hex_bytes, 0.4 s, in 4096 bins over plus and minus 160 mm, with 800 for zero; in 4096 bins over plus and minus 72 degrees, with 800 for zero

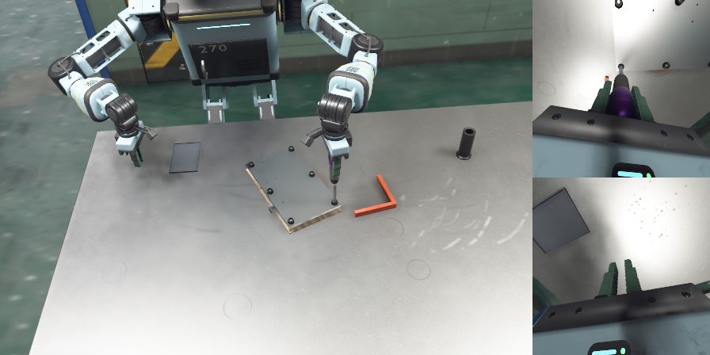R -493 1166 1262, 0 100 0, -16 0 -99, 14. L 110 1100 1122, 0 100 -1, -19 1 98, 34. Base. Camera 1287, -5 71 70, 100 8 0

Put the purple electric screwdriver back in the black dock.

800800800800800800DFA79D82266C800800800FF4800800800
